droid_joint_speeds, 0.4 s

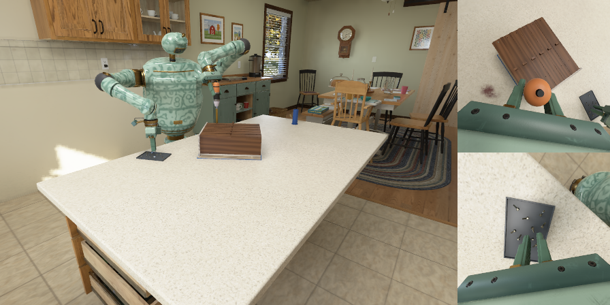R joints 106 33 -116 87 -108 79 132, 557 -196 799, 0 0 -100, -98 19 0, 14. L joints 150 37 -117 130 120 -94 134, 466 177 1051, 48 17 -86, 34 -94 0, 35. Torso joints 238. Base. Camera 1854 -268 1240, -88 33 -35, 35 94 0

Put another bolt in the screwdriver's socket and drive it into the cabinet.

[0.00, 0.00, 0.00, -0.01, 0.00, 0.00, 0.00, 0.87, -0.03, 0.00, -0.01, 0.02, -0.04, 0.02, 0.02, 1.00, 0.000, 0.000, 0.000, 0.000]
